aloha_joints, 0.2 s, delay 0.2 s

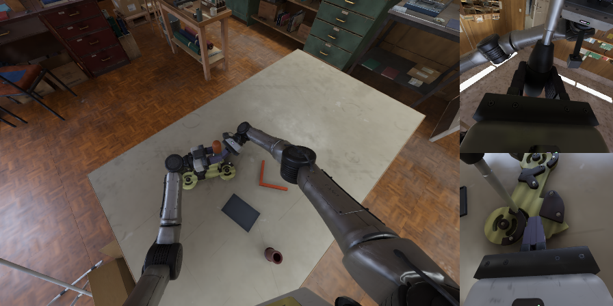R joints 59 12 -87 29 141 -80 62, 578 -80 31, -35 81 -47, 92 40 1, 0. L joints 22 -3 -14 79 91 -75 101, 526 -51 168, 0 -100 2, 100 0 0, 35. Torso joints 368. Base. Head -16 62. Camera 223 -18 738, 45 -13 -88, -27 -96 0
[0.386, -0.057, -0.251, 1.377, 1.587, -1.301, 1.767, 0.37, 1.022, 0.215, -1.518, 0.508, 2.457, -1.404, 1.081, 0.00, 0.368, 0.000, 0.000, 0.000, -0.275, 1.082]

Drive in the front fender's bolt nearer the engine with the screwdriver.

[0.374, -0.057, -0.247, 1.370, 1.597, -1.303, 1.748, 0.00, 1.011, 0.221, -1.526, 0.522, 2.446, -1.385, 1.085, 0.00, 0.367, 0.000, 0.000, 0.000, -0.276, 1.082]
